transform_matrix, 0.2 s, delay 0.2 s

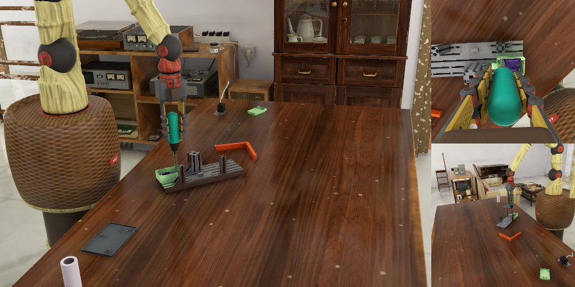R 469 -62 189, -2 -1 -100, -75 -66 2, 36. Base. Camera 1083 -1502 809, -29 87 -39, 95 29 -4
matrix: 0.665 -0.747 -0.017 0.469 -0.747 -0.665 -0.012 -0.062 -0.002 0.020 -1.000 0.189; gripper: 0.036
base: 0.000 0.000 0.000

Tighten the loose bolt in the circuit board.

matrix: 0.665 -0.747 -0.016 0.468 -0.747 -0.664 -0.012 -0.061 -0.002 0.020 -1.000 0.186; gripper: 0.000
